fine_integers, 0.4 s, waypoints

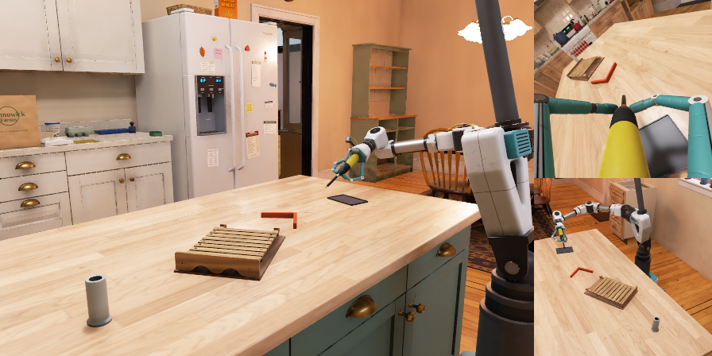R 728 -207 110, 13 86 -50, 33 -51 -79, 20, tips 0 -15 166, 15 9 166, -14 9 166. Base. Camera -245 1179 446, 69 -70 -20, -71 -70 -1
72770,-20694,10980,-20892,-2793,-3453,1989,0,-1506,16583,1480,941,16602,-1354,931,16589,0,0,0

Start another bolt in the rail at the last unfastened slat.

72694,-20589,11057,-20953,-2810,-3471,517,0,-283,15797,-1583,-359,14206,1339,-69,14494,-74,6731,-3
